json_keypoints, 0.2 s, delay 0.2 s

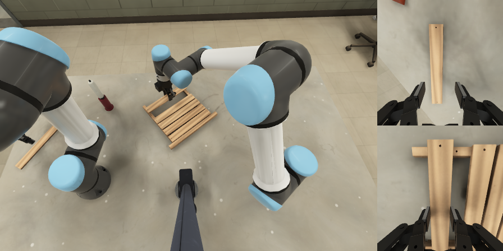R 489 78 59, 1 0 -100, -80 -59 -1, 37. L 252 716 104, 0 0 -100, -49 -87 0, 58. Camera -97 -3 844, 45 -2 -89, -5 -100 0
{"right": {"points": [488.6, 77.8, 178.9, 512.3, 95.1, 59.1, 466.5, 61.3, 58.7]}, "left": {"points": [251.8, 715.6, 224.1, 232.4, 681.8, 104.1, 270.7, 749.8, 104.2]}}

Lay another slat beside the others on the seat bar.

{"right": {"points": [481.3, 71.2, 167.6, 490.0, 78.5, 47.7, 474.0, 66.6, 47.5]}, "left": {"points": [251.8, 715.5, 224.2, 232.3, 681.6, 104.1, 270.8, 750.1, 104.2]}}
